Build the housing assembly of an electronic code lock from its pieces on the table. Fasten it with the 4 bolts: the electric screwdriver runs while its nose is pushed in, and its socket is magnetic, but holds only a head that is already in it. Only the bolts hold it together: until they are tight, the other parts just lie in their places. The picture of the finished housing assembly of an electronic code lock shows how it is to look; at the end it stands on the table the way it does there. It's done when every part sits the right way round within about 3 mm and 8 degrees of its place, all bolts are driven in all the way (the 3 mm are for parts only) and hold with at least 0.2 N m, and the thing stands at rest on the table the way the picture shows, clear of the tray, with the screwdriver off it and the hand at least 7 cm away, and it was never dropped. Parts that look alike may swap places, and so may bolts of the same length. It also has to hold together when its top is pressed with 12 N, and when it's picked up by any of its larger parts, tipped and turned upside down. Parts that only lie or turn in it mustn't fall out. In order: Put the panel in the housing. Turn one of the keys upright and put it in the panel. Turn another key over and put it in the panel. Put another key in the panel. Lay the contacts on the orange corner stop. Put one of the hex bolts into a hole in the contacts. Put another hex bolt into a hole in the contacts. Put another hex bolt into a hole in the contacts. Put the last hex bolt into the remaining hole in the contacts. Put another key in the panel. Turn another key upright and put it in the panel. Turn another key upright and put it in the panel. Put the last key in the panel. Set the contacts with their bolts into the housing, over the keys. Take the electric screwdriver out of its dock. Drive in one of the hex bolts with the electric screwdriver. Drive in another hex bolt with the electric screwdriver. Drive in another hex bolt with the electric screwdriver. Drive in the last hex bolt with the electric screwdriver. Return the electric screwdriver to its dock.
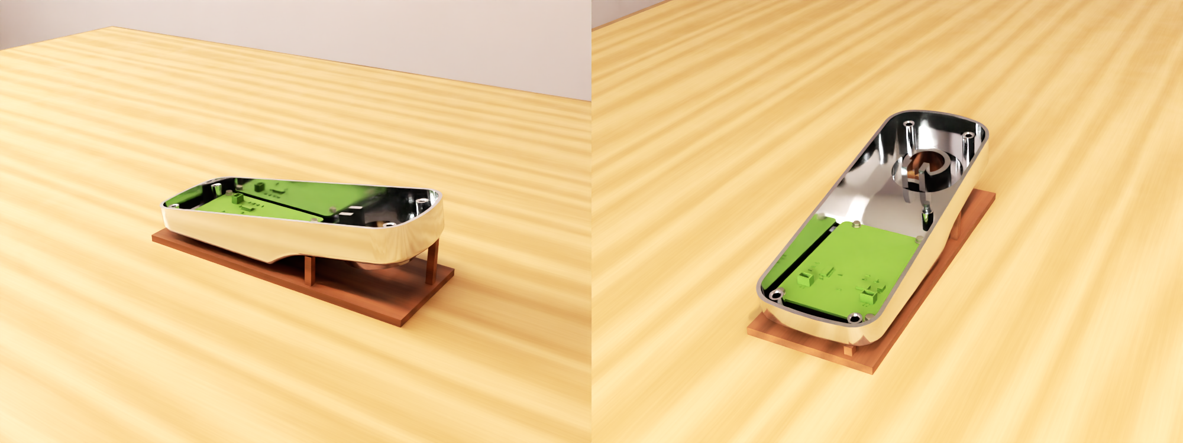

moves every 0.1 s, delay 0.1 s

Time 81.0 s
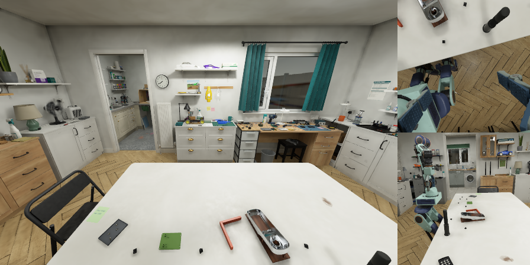C520 R605601279500600500600500500138e532513235 E500520

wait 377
E500501
E500514
E500541
E500572
E500592
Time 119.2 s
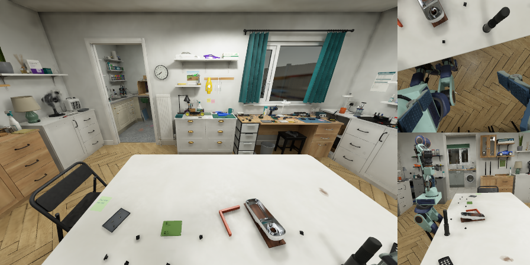C525 R605599279500600500600500499138e532510235 E500525

E500592
E496475
hold
hold
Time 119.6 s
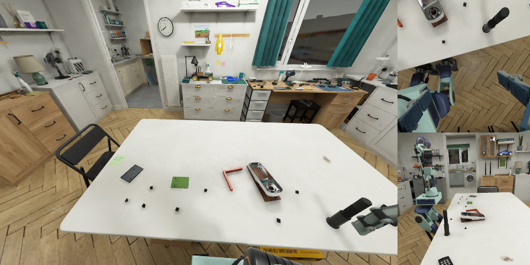C534 R607595275500600500600500495138e532507234 E502534

R499501500
R499501500
hold
hold
hold
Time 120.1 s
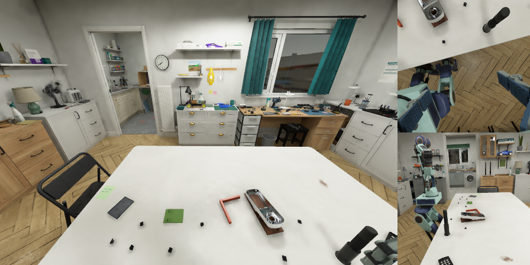C527 R606598278500600500600500498138e532510235 E501527

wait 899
E500498
E500486
E501474
E501471
hold
hold
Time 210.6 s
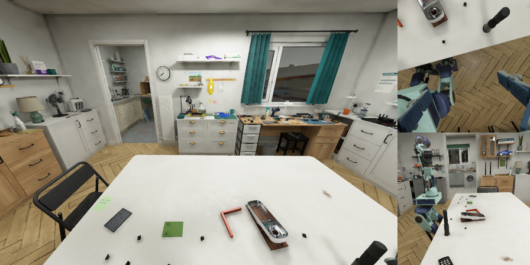C522 R606600277500600500600500498138e532512234 E501522

hold
hold
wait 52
R501500500
R502501500
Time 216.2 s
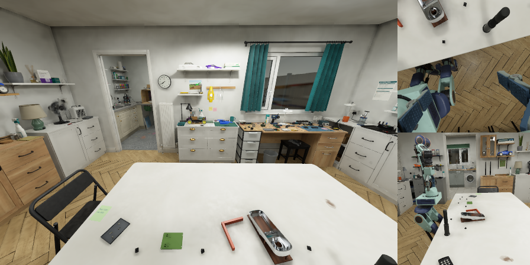C520 R606601277500600500600500498138e532513234 E501520

R503501500
R503500500
R503500500
R503501499
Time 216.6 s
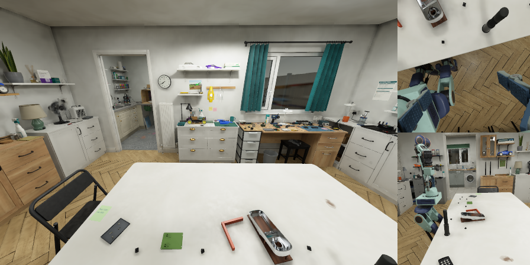C520 R607601277500600500600500498138e532512236 E501520

R504501499
R505501499
R505502500
R505502501
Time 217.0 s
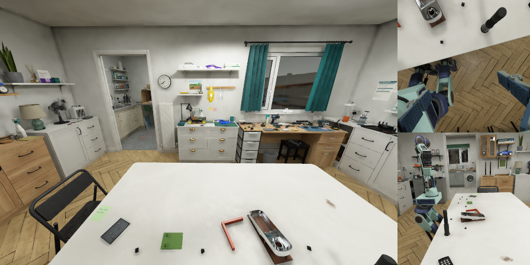C520 R609602277500600500600500498138e533512238 E501520

R506501501
R507501500
R507502499
R508503500
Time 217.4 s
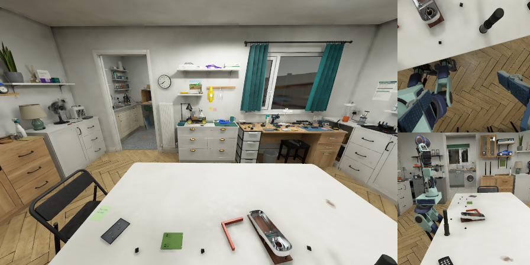C520 R611602277500600500600500498138e534512241 E501520

R510504500
R512504500
R514504499
R516505500
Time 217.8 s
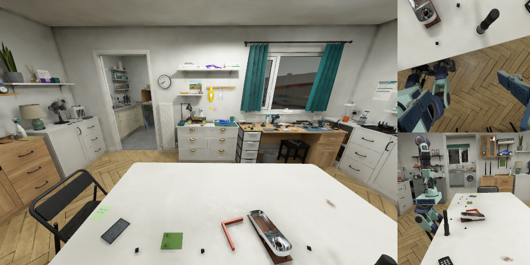C520 R616604277500600500600500498138e536511248 E501520

R519506500
R522506500
R523507499
R523507499
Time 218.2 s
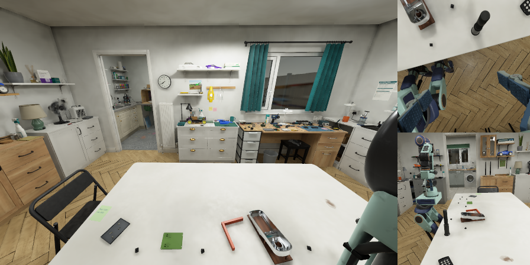C520 R625606277499600500600501498138e541512262 E501520

R521506500
R517505500
R513504500
R510502500
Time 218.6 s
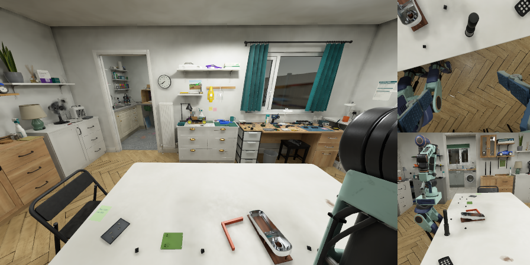C520 R633609276499600500600501498138e548516273 E501520

R505501500
hold
hold
R500500500
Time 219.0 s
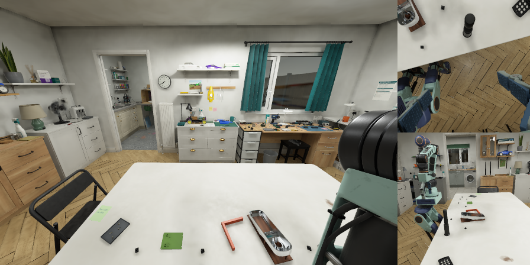C520 R635609276500600500600500498138e550517275 E501520

hold
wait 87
B500497500
B499492500
B499486500
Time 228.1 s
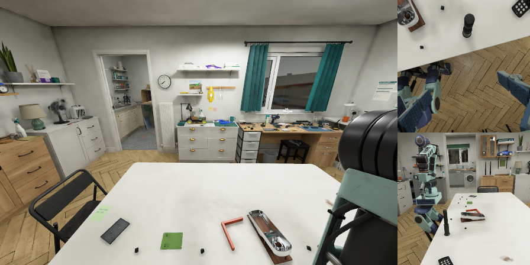C520 R635609276500600500600500498138e550517275 E501520

B498481500
B498477500
B497473501
B497469501
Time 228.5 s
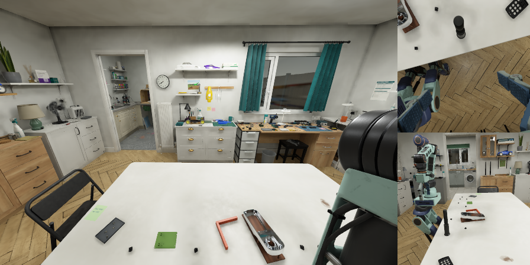C520 R635609276500600500600500498138e549517275 E501520

B497467500
B497466500
B497464500
B497463501
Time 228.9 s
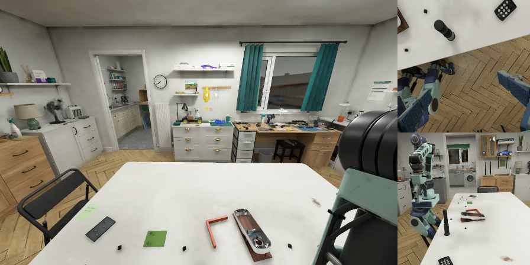C520 R635610276500600500600500498138e548517275 E501520

B497463501
B497464500
B497466500
B497468500
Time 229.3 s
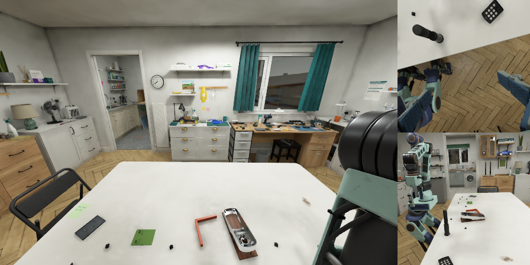C520 R635610276500600500600500498138e548517275 E501520

B497471501
B497475500
B498479500
B499484500
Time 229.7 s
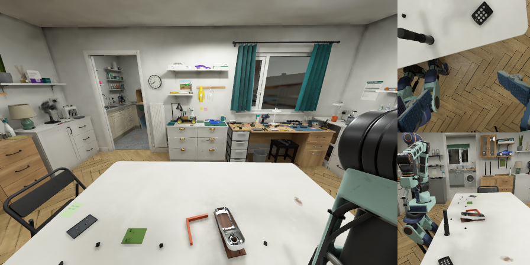C520 R635610277500600500600500498138e549517275 E501520

B499489500
B499494500
hold
hold
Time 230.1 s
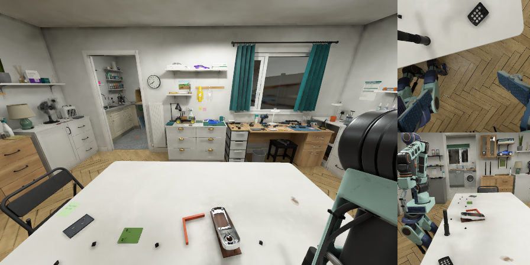C520 R635610277500600500600500498138e550517275 E501520

hold
hold
hold
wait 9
R503502502499499500500
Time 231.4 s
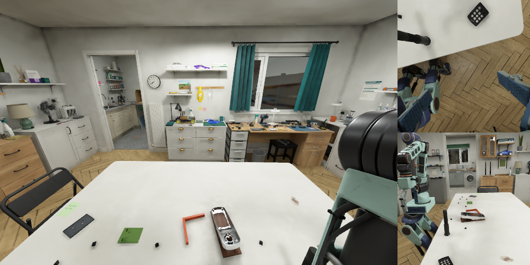C520 R635610276500600500600500498138e550517275 E501520

R507506505497497499500
R512511510496495498500e510505508
R517517514495493498500e514507510
R521522518494492498500e519511513
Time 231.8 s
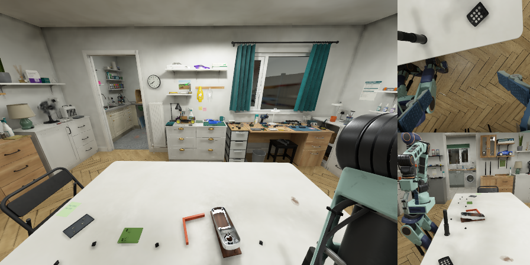C520 R639613279501600495600499504138e553518278 E501520

R523529524494490498500e523514516
R524535528494488498500e526516515
R524542531496487498500e529519513
R522547535499487499500e531521511
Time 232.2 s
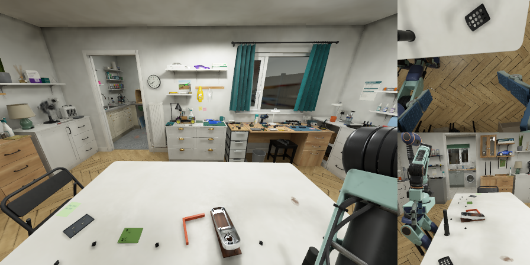C520 R649626290505599487598498520138e563525285 E501520

R519550538501487500500e533522508
R516550539503488500500e533523504
R512547539505489500500e530522500
R508542537507490500500e527521497
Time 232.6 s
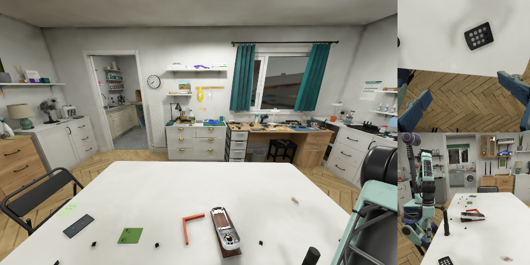C520 R656648306506599489593499537138e578535289 E501520

R505536534508492500500e524518495
R504529530508495500500e520516493
R503521524507496500500
R502514517505497500500e511508495
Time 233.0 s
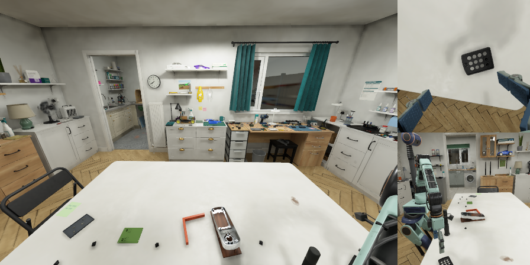C520 R659662320505600499589496546138e589544288 E501520

R500507510
hold
R500500501501500500500
hold
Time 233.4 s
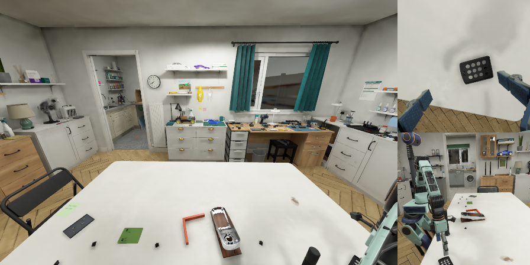C520 R659665323505600502588495548138e592547287 E501520

hold
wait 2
R500501500500500500460
R500503501500500500460
R500507501500500500460
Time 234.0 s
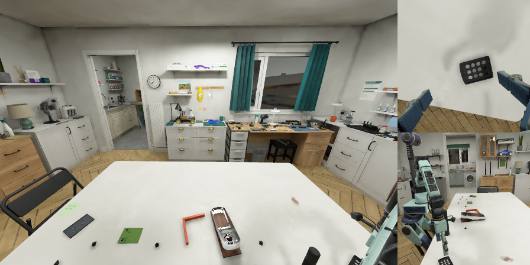C520 R659666323505600503588494548137e592547286 E501520

R500511501500500500460
R500514500500500500460
R500514499500500500460
R500514499500500500460
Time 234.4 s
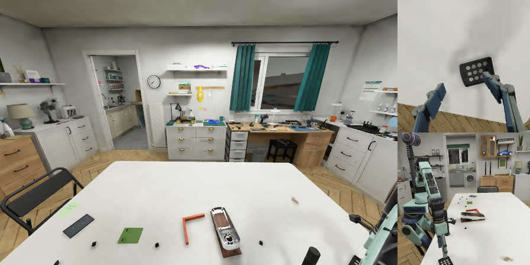C520 R659670324505600503588495548079e593549287 E501520

R500514499500500500460
R500511500500500499464
R500507500
R499504500500500500500
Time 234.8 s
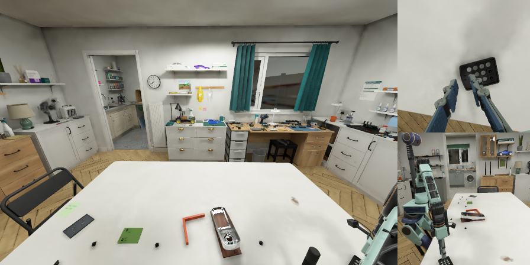C520 R659676323505600503588494548022e595552288 E501520

hold
R500501500
hold
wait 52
R499502500
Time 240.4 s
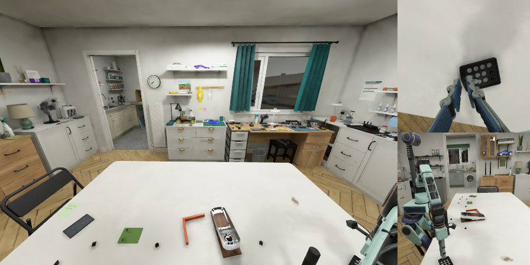C520 R659677323505600503588494548014e595552288 E501520

R499505500
R498509499
R498510499499500500500
R499508499
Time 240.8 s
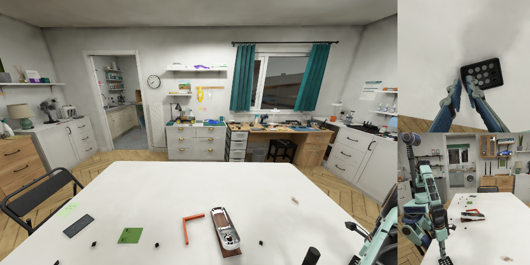C520 R658680323505600503588494548014e596553289 E501520

R499504500
R500502499
hold
R500501500
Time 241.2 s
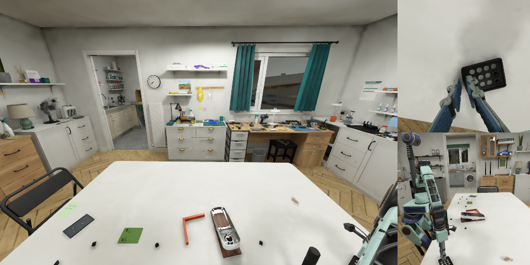C520 R658681323505600502588495548014e596554290 E501520

R500501500500500500486
hold
hold
hold
hold
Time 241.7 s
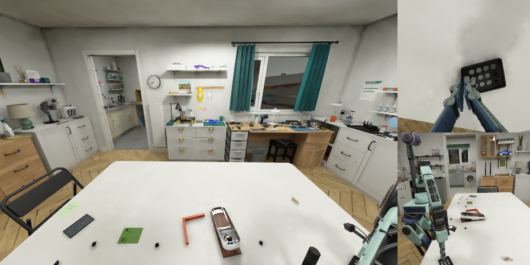C520 R658681323505600502588495548003e596554289 E501520

hold
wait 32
R500498500
R500495500
R497489501500501500500
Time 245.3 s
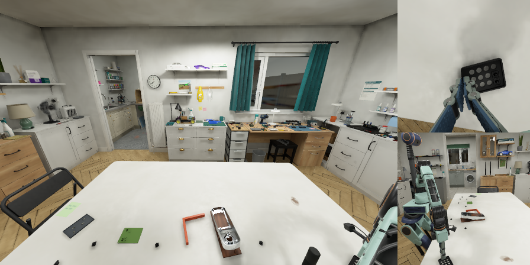C520 R658681323505600502588495548003e596554289 E501520

R492483504500503501500
R484476509500506501500
R475472514500510501500
R468472518500513501500
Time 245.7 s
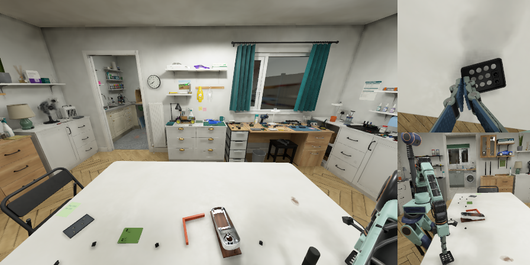C520 R653673326505600502591495542003e592549289 E501520

R465478519500515501500
R463485520500515502500
R461492521500516502500
R459496522500518502500
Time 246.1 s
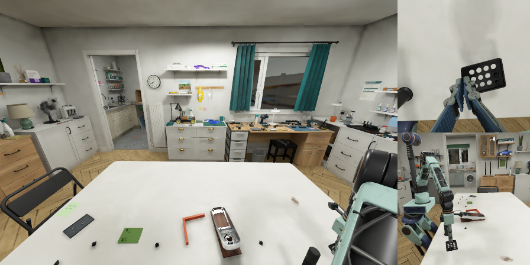C520 R638664334504600502598496521003e580540293 E501520

R459498523499517502500
R459499523499517502500
R457501523500517501500
R454501523500518501500
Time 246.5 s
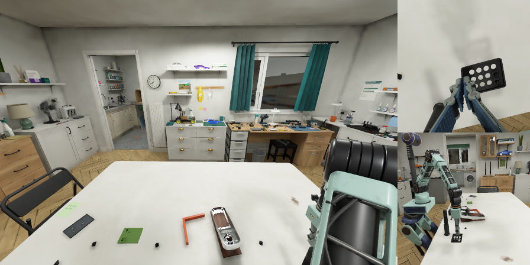C520 R620663344502600500600498494003e570536299 E501520

R454500524500518502500
R456499523500518502500
R458500522500518501500
R458499522499518500500
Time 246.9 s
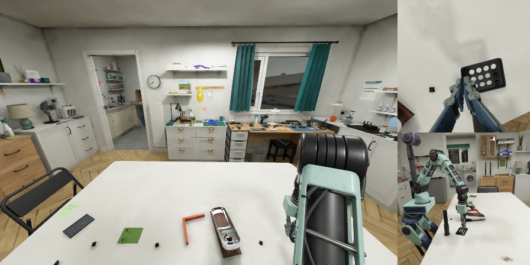C520 R600663354500600500595500467003e558535305 E501520

R457499523499517500500
R456499524500517500500
R457500523500518500500
R459500522499518499500
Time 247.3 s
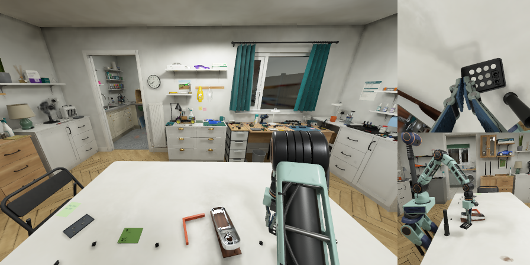C520 R581663364501600499583499444003e546535310 E501520

R457501523499518498500
R455500524499518498500
R454500524499518498500
R454500524499518498500
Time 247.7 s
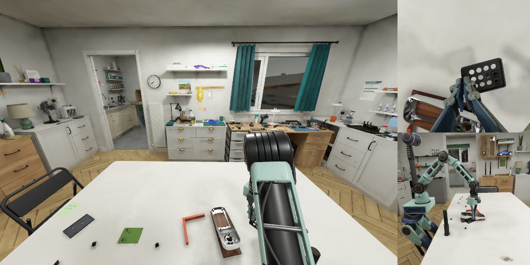C520 R563663374503600496565495424003e534537315 E501520

R456501523499518498500
R457502523500517498500
R456504524500518498500
R457506523500518498500
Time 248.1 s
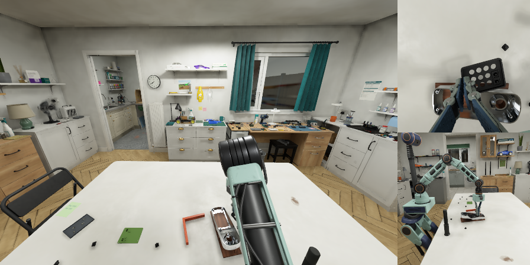C520 R544663385505600494542492410003e520543319 E501520

R461507521500516498500
R468510517500513498500
R478513512500509499500
R487516507501506500500
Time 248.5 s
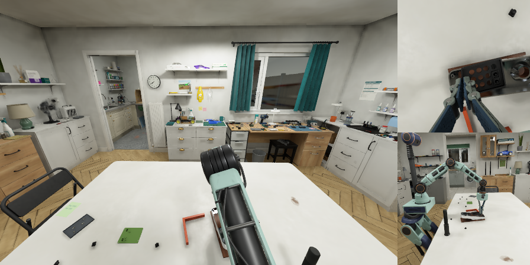C520 R528667393507599492521490403003e510552324 E501520

R495515503
R499513500
R500509500500500500500
R500506500
